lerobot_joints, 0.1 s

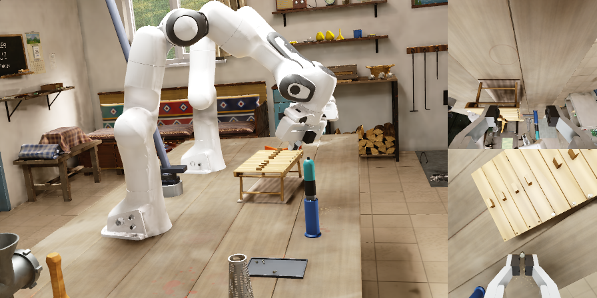R joints 14 17 11 117 16 68 -126, 501 -95 191, -45 13 -88, 56 81 -16, 6. L joints -9 6 6 138 35 45 -126, 531 337 164, -5 -42 -91, 99 -11 0, 60. Camera 720 -1784 579, -26 94 -22, 97 24 -9
{"right_j1.pos": 14.0, "right_j2.pos": 16.8, "right_j3.pos": 11.5, "right_j4.pos": 117.3, "right_j5.pos": 16.4, "right_j6.pos": 68.1, "right_j7.pos": -126.4, "right_grip.pos": 8, "left_j1.pos": -8.9, "left_j2.pos": 6.2, "left_j3.pos": 5.7, "left_j4.pos": 138.4, "left_j5.pos": 34.7, "left_j6.pos": 45.3, "left_j7.pos": -126.2, "left_grip.pos": 75}

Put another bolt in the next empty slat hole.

{"right_j1.pos": 13.8, "right_j2.pos": 22.9, "right_j3.pos": 14.3, "right_j4.pos": 112.2, "right_j5.pos": 15.0, "right_j6.pos": 71.0, "right_j7.pos": -139.4, "right_grip.pos": 0, "left_j1.pos": -8.9, "left_j2.pos": 6.2, "left_j3.pos": 5.7, "left_j4.pos": 138.4, "left_j5.pos": 34.7, "left_j6.pos": 45.3, "left_j7.pos": -126.3, "left_grip.pos": 75}
